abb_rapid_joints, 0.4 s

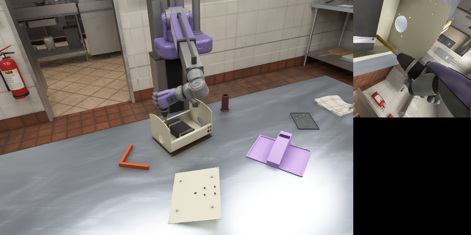R joints 13 76 208 -67 -105 14, 558 -309 189, -93 -33 -18, 37 -89 -26, 0, tips 37 65 102, 19 31 75, 6 29 74, -8 26 68, -19 28 64. Torso joints 692. Base. Camera 1535 -523 711, -81 26 -53, 34 94 -6
MoveAbsJ [13.0,76.5,207.8,-67.2,-104.7,13.5], vmax, fine, tool0;
g_MoveTo 0.0;
Set_thumb [36.7,65.2,102.1];
Set_index [18.9,31.1,75.2];
Set_middle [5.5,28.8,74.0];
Set_ring [-8.5,26.0,68.4];
Set_little [-19.3,28.1,64.3];
Set_torso [691.8];
Set_base [0.0,0.0,0.0];

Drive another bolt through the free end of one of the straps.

MoveAbsJ [12.6,75.8,206.7,-66.6,-104.6,14.6], vmax, fine, tool0;
Set_thumb [34.1,75.1,95.4];
Set_index [19.1,30.1,52.2];
Set_middle [5.6,28.3,72.1];
Set_ring [-9.3,28.0,52.4];
Set_little [-17.2,29.1,64.3];
Set_base [0.2,0.0,0.0];
